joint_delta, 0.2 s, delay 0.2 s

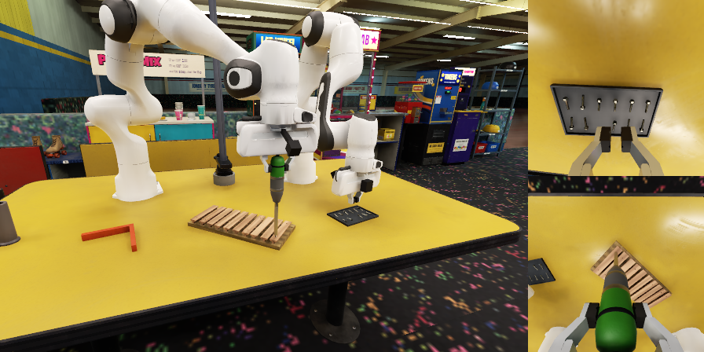R joints 23 24 18 103 -8 54 44, 562 50 225, 0 0 -100, 0 -100 0, 36. L joints -10 13 6 155 -6 11 16, 455 376 54, 0 0 -100, -25 97 0, 11. Camera 1155 -174 401, -91 29 -30, 30 95 1

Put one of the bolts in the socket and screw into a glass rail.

R502499500503497498504464 L499500501500501500499500
